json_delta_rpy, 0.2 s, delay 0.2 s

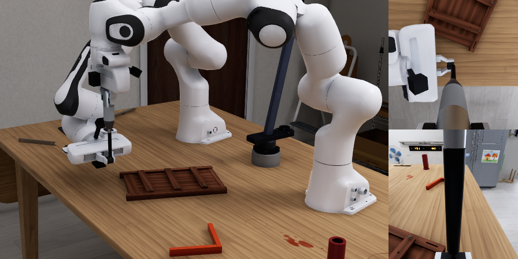R 580 -55 109, 0 99 -17, 100 0 0, 2. L 581 -44 304, -2 0 -100, 0 100 0, 32. Camera 1359 1529 774, -54 -78 -31, -83 56 2

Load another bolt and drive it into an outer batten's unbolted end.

{"right": {"grip": 0.00}, "left": {"position": {"x": -1.0, "y": 0.3, "z": 1.0}, "grip": 0.00}}
